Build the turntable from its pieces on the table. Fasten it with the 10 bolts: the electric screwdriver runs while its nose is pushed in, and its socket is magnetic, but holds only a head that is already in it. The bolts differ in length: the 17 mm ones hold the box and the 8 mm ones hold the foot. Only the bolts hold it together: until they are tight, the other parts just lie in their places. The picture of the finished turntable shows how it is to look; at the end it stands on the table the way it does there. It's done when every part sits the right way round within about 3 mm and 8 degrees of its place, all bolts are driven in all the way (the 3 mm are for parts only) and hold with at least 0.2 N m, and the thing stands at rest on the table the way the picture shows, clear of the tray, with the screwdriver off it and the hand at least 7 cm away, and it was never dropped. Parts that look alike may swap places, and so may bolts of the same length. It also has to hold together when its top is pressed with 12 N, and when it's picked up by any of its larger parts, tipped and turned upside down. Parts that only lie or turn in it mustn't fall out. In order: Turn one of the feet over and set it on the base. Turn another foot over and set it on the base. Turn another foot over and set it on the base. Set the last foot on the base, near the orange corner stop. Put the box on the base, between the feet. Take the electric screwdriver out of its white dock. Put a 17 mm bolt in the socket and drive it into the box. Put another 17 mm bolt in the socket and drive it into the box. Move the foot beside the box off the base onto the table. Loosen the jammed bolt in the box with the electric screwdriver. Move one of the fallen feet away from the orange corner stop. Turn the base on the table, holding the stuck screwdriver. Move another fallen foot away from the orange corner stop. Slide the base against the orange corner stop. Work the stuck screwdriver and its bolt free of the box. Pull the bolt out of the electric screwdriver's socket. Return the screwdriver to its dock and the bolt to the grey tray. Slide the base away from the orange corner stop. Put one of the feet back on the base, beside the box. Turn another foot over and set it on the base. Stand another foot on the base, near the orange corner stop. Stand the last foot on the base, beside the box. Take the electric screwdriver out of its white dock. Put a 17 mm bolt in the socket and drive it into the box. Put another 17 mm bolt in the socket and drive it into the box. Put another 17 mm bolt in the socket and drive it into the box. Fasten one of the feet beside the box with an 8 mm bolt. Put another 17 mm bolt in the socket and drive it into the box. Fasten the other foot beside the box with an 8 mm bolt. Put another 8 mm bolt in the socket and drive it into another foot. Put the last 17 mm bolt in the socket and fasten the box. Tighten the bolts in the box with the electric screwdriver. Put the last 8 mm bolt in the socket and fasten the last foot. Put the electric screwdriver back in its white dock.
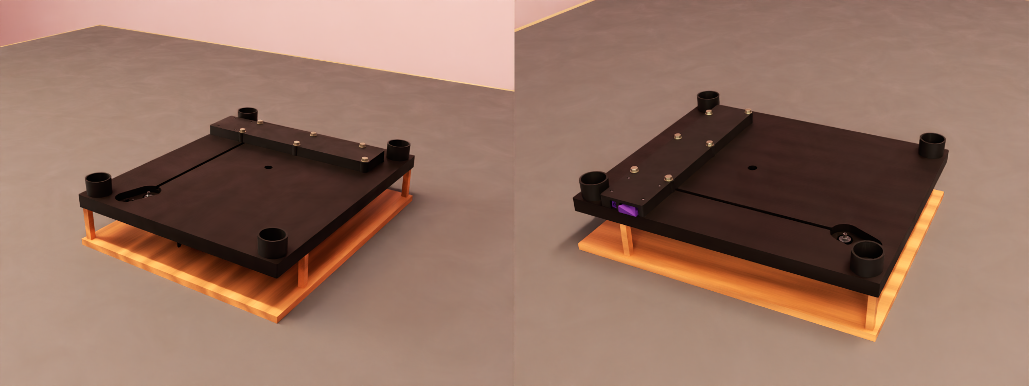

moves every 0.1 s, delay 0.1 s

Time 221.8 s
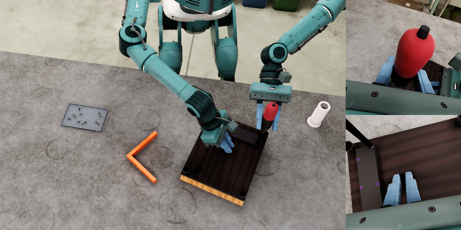C557 R548753381549583475458497409011e470701447 L570718375488551415401500514034e629675473

hold
L500501499
hold
L501502500
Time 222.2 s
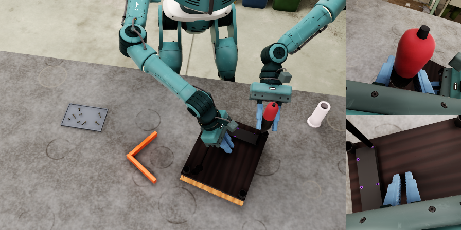C557 R548753381549583475458497409011e470701447 L570718375488551415401500514034e629675473

L500502500
L499502499
hold
L500503499
